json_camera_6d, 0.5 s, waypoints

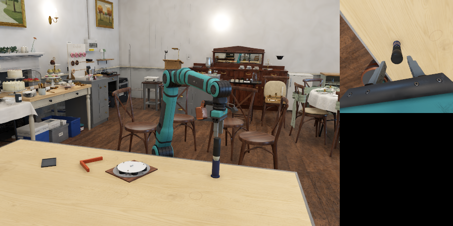R 246 100 1487, -2 97 23, -50 19 -85, 57. Base. Camera 671, 2 -97 -23
{"arm": {"position": [0.246, 0.100, 1.487], "rotation": [0.867, 0.128, -0.482, -0.498, 0.191, -0.846], "gripper": 0.057}, "base": [0.000, 0.000, 0.000]}

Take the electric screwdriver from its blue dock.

{"arm": {"position": [0.241, 0.193, 1.509], "rotation": [0.867, 0.129, -0.482, -0.498, 0.194, -0.845], "gripper": 0.048}, "base": [0.000, 0.000, 0.000]}
